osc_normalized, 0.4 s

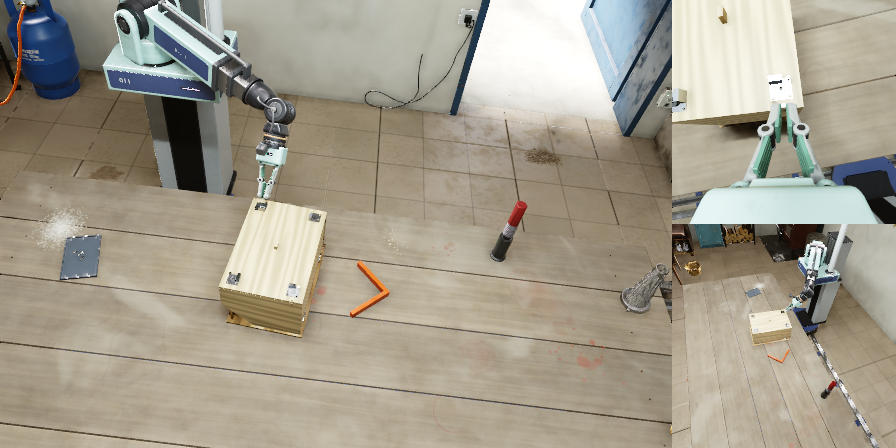R 465 419 169, 66 -8 -75, -16 -99 -4, 6. Base. Camera 1567 637 1339, -66 -1 -75, -10 99 8

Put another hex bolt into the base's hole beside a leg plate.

[0.002, -0.009, -0.027, 0.000, 0.000, 0.000, 1.00, 0.000, 0.000, 0.000]
